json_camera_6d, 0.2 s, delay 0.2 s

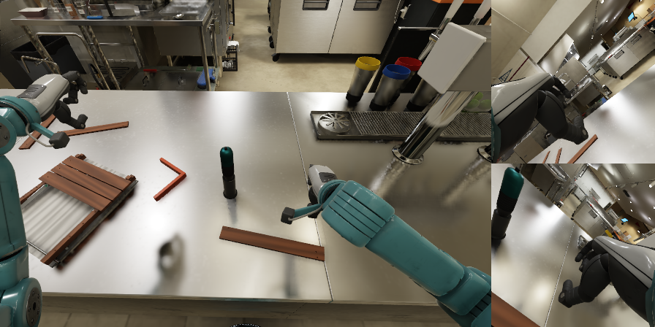R 155 79 505, 2 52 85, 16 -84 51, 29, tips 16 16 107, 16 78 108, 6 44 74. L -381 -139 499, 0 4 100, -1 100 -4, 30, tips 16 -16 107, 16 -78 107, 6 -44 74. Base. Head 0 48. Camera 592, 0 -67 -74
{"right": {"position": [0.155, 0.079, 0.505], "rotation": [-0.987, -0.124, 0.099, 0.157, -0.844, 0.513], "gripper": 0.029, "thumb": [0.016, 0.016, 0.107], "index": [0.016, 0.078, 0.108], "middle": [0.006, 0.044, 0.074]}, "left": {"position": [-0.381, -0.139, 0.499], "rotation": [1.000, 0.007, -0.003, -0.007, 0.999, -0.037], "gripper": 0.030, "thumb": [0.016, -0.016, 0.107], "index": [0.016, -0.078, 0.107], "middle": [0.006, -0.044, 0.074]}, "base": [0.000, 0.000, 0.000], "head": [-0.001, 0.839]}

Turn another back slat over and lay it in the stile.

{"right": {"position": [0.108, 0.148, 0.530], "rotation": [-0.981, -0.147, 0.127, 0.194, -0.772, 0.606], "gripper": 0.030, "thumb": [0.015, 0.016, 0.107], "index": [0.016, 0.078, 0.108], "middle": [0.006, 0.044, 0.074]}, "left": {"position": [-0.379, -0.142, 0.497], "rotation": [1.000, 0.002, -0.001, -0.002, 0.999, -0.032], "gripper": 0.030, "thumb": [0.016, -0.016, 0.107], "index": [0.016, -0.078, 0.107], "middle": [0.006, -0.044, 0.073]}, "base": [0.000, 0.000, 0.000], "head": [-0.001, 0.838]}
